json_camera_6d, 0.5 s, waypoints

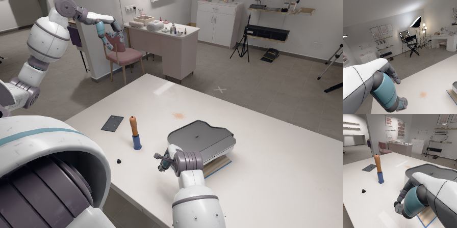R -38 228 876, -44 64 62, 22 -59 77, 0, tips 22 44 153, 24 73 155, 9 55 81. L -276 -357 988, 36 76 54, -64 62 -44, 29, tips 22 -23 153, 22 -90 154, 8 -54 93. Base. Camera 884, -1 -78 -63
{"right": {"position": [-0.038, 0.228, 0.876], "rotation": [-0.868, -0.482, -0.121, 0.221, -0.594, 0.774], "gripper": 0.000, "thumb": [0.022, 0.044, 0.153], "index": [0.024, 0.073, 0.155], "middle": [0.009, 0.055, 0.081]}, "left": {"position": [-0.276, -0.357, 0.988], "rotation": [0.675, 0.191, -0.712, -0.644, 0.624, -0.443], "gripper": 0.029, "thumb": [0.022, -0.023, 0.153], "index": [0.022, -0.090, 0.154], "middle": [0.008, -0.054, 0.093]}, "base": [0.000, 0.000, 0.000]}

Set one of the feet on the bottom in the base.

{"right": {"position": [-0.040, 0.116, 0.869], "rotation": [-0.496, -0.827, -0.264, 0.336, -0.463, 0.820], "gripper": 0.000, "thumb": [0.021, 0.049, 0.152], "index": [0.024, 0.069, 0.153], "middle": [0.009, 0.055, 0.081]}, "left": {"position": [-0.205, -0.277, 0.950], "rotation": [0.477, 0.003, -0.879, -0.631, 0.697, -0.340], "gripper": 0.000, "thumb": [0.023, -0.049, 0.148], "index": [0.026, -0.062, 0.148], "middle": [0.008, -0.054, 0.088]}, "base": [0.000, 0.000, 0.000]}
